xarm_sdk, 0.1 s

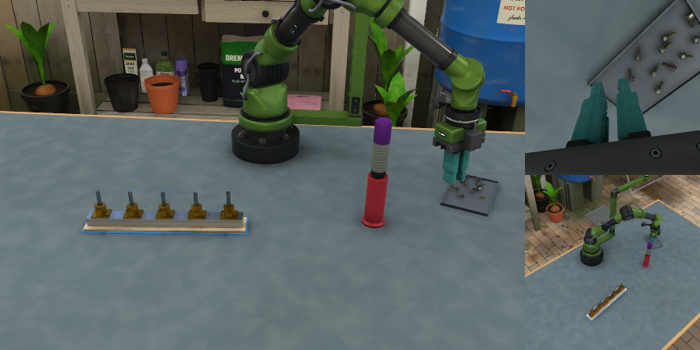R 198 419 60, 1 4 -100, -56 83 3, 15. Camera 1293 145 668, -86 -10 -50, -11 99 -1
arm.set_servo_cartesian([198.5, 419.4, 59.6, 178.5, 1.5, -146.0])
arm.set_gripper_position(134)

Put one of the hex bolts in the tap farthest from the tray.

arm.set_servo_cartesian([199.6, 427.6, 65.6, 178.8, 1.9, -128.5])
